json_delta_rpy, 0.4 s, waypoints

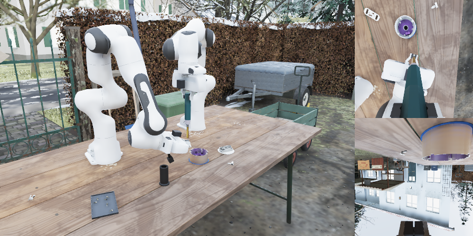R 442 -134 905, 37 90 -23, -93 38 -1, 2. L 442 -130 1132, 1 -1 -100, 99 -12 1, 28. Camera 1232 -954 1387, -69 66 -30, 69 72 0

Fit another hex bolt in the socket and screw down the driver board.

{"right": {"position": {"x": 0.0, "y": 0.0, "z": 0.6}, "grip": 0.00}, "left": {"position": {"x": 1.7, "y": 6.0, "z": -5.2}, "rotation": {"roll": 0.1, "pitch": -0.1, "yaw": -12.1}, "grip": 0.00}}
